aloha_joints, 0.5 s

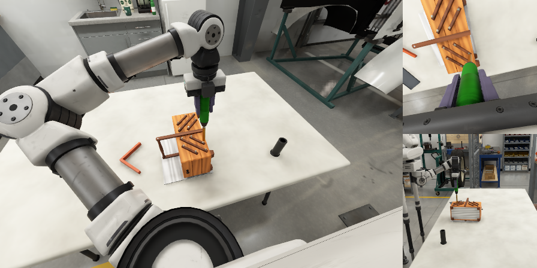R joints -41 107 69 114 65 101 -77, 620 -138 340, 0 0 -100, -2 -100 0, 33. Torso joints 640. Base. Head -16 49. Camera 245 -21 669, 63 -18 -76, -27 -96 0
[-0.719, 1.875, 1.206, 1.984, 1.136, 1.762, -1.345, 0.30, 0.640, 0.000, 0.000, 0.000, -0.277, 0.857]

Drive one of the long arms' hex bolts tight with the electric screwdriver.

[-0.754, 1.893, 1.155, 2.087, 1.078, 1.750, -1.427, 0.21, 0.641, 0.000, 0.000, 0.001, -0.276, 0.857]
